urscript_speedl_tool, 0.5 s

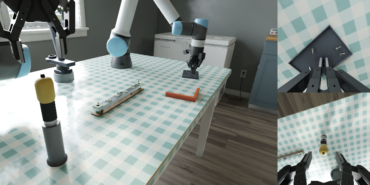R -176 66 345, 0 100 1, -75 0 -67, 63. L 347 313 1112, -1 100 2, 84 0 55, 6. Camera 342, 1 39 92, 100 -3 0

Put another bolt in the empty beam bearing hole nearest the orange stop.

speedl(in_tool([0.000, 0.000, 0.000, 0.00, 0.00, 0.00]), a=5) # right
rq_move(68) # right
speedl(in_tool([0.000, -0.002, -0.024, 0.00, 0.00, 0.00]), a=5) # left
rq_move(237) # left
